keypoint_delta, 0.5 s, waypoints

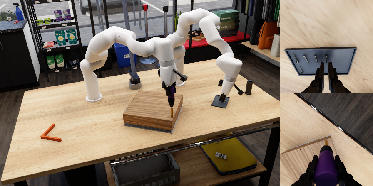R 126 677 1220, 11 99 -8, -62 0 -78, 36. L 503 902 1489, -18 98 10, -48 0 -88, 9. Camera 946, -3 49 87, 100 6 0

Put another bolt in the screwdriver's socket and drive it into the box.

R500509500476501473521501530 L501513500498499496503499504
